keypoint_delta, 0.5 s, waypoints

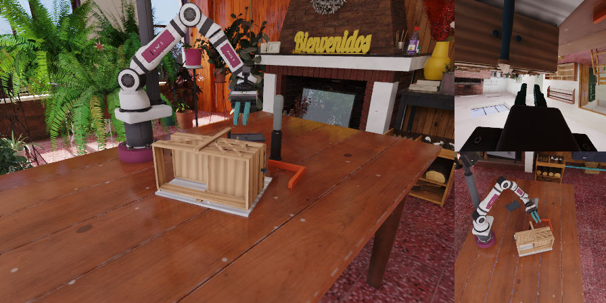R 36 198 762, -13 34 -93, 99 -2 -15, 14. Camera 395, 0 36 93, 100 1 0

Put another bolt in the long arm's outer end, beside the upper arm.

R491479527483507509481502502
